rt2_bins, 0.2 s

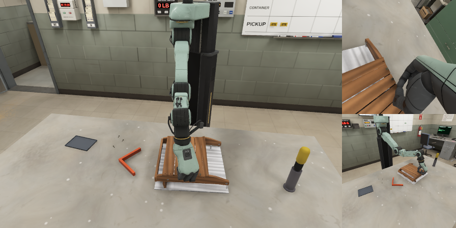R 642 459 87, -10 -32 -94, 47 82 -33, 0, tips 22 47 129, 25 64 130, 8 52 84, -13 49 75. Base. Camera 1147 823 768, -64 -56 -53, -65 76 -1

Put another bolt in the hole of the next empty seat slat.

0 129 128 126 128 128 128 254 128 128 128 128 128 128 128 128 128 128 128 128 128 128 128
